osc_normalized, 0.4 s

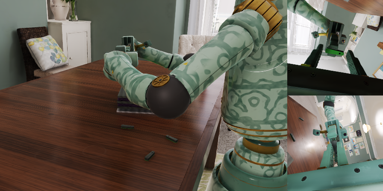R 526 67 224, -34 94 1, 8 2 100, 10. L 525 87 223, 34 -94 0, 94 34 -9, 58. Base. Camera 97 986 391, 34 -89 -31, -93 -37 4

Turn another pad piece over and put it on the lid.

[0.007, -0.019, -0.002, -0.007, 0.008, 0.000, 0.99, -0.010, 0.021, 0.002, 0.007, 0.001, 0.000, -0.06, 0.000, 0.000, 0.000]
